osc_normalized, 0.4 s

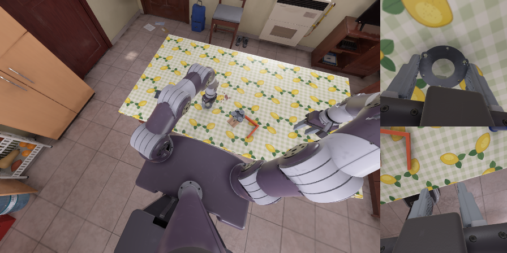R 389 -419 293, 1 -1 -100, -13 -99 0, 42. L 531 73 35, 0 0 -100, -80 60 0, 71. Base. Camera -3 18 874, 35 13 -93, 35 -94 0

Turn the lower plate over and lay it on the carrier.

[0.025, 0.084, -0.010, -0.064, -0.075, 0.064, 0.11, -0.008, -0.033, 0.089, -0.015, -0.072, -0.027, -0.30, 0.000, 0.000, 0.000]
